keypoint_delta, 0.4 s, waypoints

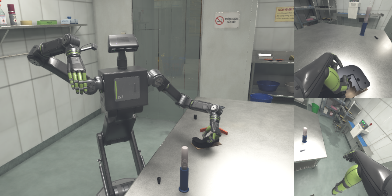R -299 276 1066, 0 100 0, 39 0 -92, 96, tips 15 -12 123, 21 106 124, 4 106 125, -13 107 122, -28 104 102. L 345 709 1360, -56 81 -16, -30 -2 95, 17, tips 18 -24 107, 17 -67 109, 7 -45 62, -10 -43 56, -21 -42 51. Base. Camera 749, -1 30 95, 100 2 0

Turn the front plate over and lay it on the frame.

R500500500 L500503500504500485495499514t500491495i502510495m500500500r500500500l500500500 B500500500
